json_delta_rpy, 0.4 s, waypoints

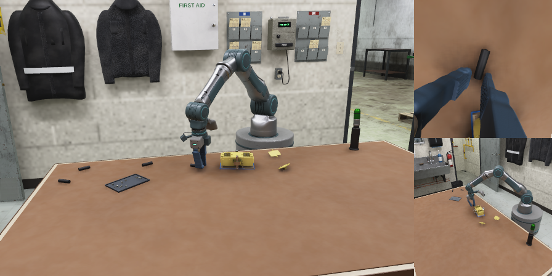R 615 -151 17, -16 0 -99, -99 -2 16, 22. Base. Camera 1917 391 550, -89 -35 -28, -36 93 -2

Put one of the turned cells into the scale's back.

{"arm": {"position": {"x": -0.7, "y": -0.1, "z": -4.6}}, "base": {"forward": 0.2, "left": 0.0, "turn_left": 0.0}}
